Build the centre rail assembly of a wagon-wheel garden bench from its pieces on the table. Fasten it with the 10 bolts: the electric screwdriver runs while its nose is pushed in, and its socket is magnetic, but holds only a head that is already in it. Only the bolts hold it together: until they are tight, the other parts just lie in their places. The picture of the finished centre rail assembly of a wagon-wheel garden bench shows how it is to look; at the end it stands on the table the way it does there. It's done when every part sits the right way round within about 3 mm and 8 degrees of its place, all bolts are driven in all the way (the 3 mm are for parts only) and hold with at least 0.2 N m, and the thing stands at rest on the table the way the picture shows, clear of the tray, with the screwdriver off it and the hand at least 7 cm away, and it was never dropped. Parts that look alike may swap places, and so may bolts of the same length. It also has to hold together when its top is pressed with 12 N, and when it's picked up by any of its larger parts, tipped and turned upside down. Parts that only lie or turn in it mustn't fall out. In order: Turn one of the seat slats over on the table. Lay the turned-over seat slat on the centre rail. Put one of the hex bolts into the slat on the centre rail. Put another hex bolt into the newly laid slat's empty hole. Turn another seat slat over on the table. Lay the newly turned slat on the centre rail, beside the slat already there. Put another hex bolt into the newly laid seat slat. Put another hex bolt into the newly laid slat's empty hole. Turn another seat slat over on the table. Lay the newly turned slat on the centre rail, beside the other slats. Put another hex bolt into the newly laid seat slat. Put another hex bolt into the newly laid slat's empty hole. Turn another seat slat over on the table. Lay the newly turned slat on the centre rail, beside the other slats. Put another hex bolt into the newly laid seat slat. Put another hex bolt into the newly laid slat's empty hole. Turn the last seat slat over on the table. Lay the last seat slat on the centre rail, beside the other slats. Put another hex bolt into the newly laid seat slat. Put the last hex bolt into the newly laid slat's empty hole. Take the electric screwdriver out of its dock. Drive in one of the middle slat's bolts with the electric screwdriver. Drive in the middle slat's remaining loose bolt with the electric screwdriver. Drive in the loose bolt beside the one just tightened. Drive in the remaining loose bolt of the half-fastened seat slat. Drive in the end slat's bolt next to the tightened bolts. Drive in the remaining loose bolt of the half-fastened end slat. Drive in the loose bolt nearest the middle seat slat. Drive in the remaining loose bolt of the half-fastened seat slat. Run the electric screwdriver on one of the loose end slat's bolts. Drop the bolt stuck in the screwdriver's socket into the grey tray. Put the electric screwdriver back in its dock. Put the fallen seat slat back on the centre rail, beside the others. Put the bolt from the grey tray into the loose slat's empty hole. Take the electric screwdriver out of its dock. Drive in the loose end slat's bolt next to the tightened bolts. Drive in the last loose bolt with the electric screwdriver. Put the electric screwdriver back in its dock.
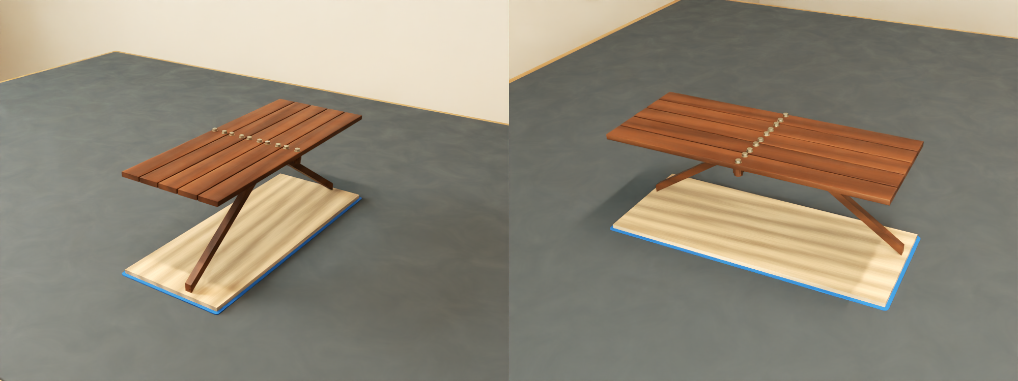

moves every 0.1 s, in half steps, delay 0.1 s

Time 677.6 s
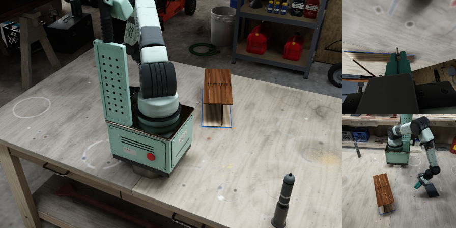C535 R486725638561579498487513598006e469612597

R591462488504546456500
R591462484500544457500
R592460482498544458500
R592456482494544458500
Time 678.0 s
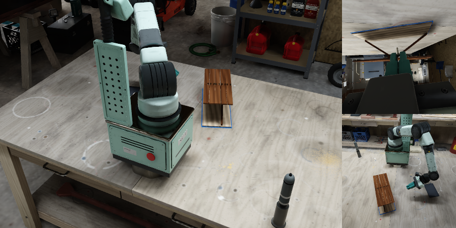C535 R505717636578557476522510597006e468618599

R590452482489544457500
R593454477486544458500
R591460474484542458500
R587472475482540461500
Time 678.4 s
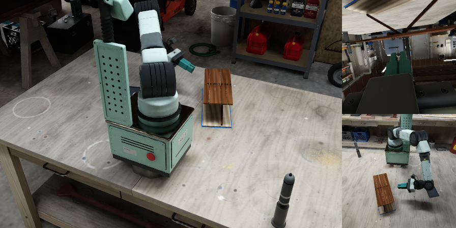C535 R524707632580531448554505584006e473629604

R568490482484532469500
R540516488488520480500
R519536492492512489500
R507538496
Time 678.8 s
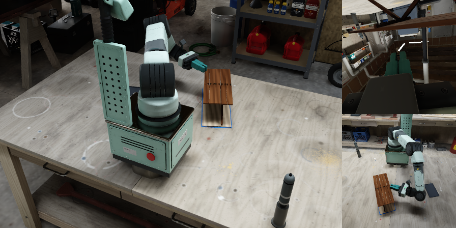C535 R536708628571509430571500571006e482650609

R504526499
R500512500
hold
hold
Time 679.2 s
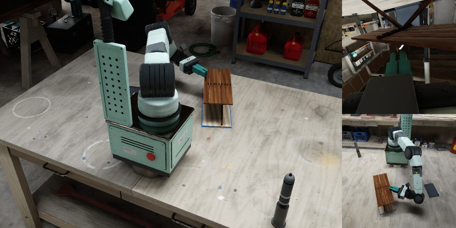C535 R536711628570508429571500570006e483653609

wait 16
R500500498
R498500492
R498502482
R498504470
